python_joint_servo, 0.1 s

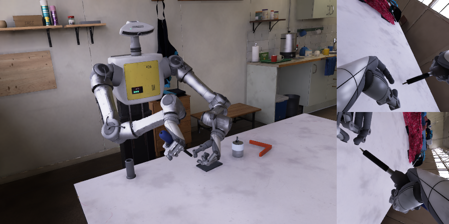R joints 48 14 -36 87 -4 -102 8, 733 -174 955, 4 -65 -76, 96 23 -15, 0, tips 22 64 116, 22 42 72, 6 41 72, -10 34 69. L joints 43 31 -45 90 67 -39 75, 709 -19 897, -20 -90 -38, -94 6 34, 6, tips 17 -35 122, 19 -67 124, 7 -47 80, -11 -44 71. Torso joints 728. Base. Camera 1563 -560 1427, -86 42 -29, 46 88 -7
right.servo_j([0.845, 0.251, -0.620, 1.512, -0.067, -1.774, 0.138])
right.gripper.move(0.000)
right.move_thumb(0.022, 0.064, 0.116)
right.move_index(0.022, 0.042, 0.072)
right.move_middle(0.006, 0.041, 0.072)
right.move_ring(-0.010, 0.034, 0.069)
left.servo_j([0.753, 0.538, -0.794, 1.564, 1.178, -0.687, 1.308])
left.gripper.move(0.006)
left.move_thumb(0.017, -0.035, 0.122)
left.move_index(0.019, -0.067, 0.124)
left.move_middle(0.007, -0.047, 0.080)
left.move_ring(-0.011, -0.044, 0.071)
torso.move(0.728)
base.move(0.000, 0.000, 0.000)

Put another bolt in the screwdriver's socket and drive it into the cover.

right.servo_j([0.842, 0.253, -0.628, 1.526, -0.069, -1.775, 0.128])
right.move_thumb(0.024, 0.071, 0.111)
right.move_index(0.023, 0.047, 0.061)
right.move_middle(0.006, 0.049, 0.061)
right.move_ring(-0.011, 0.046, 0.057)
left.servo_j([0.754, 0.549, -0.795, 1.577, 1.175, -0.701, 1.314])
left.move_middle(0.006, -0.047, 0.079)
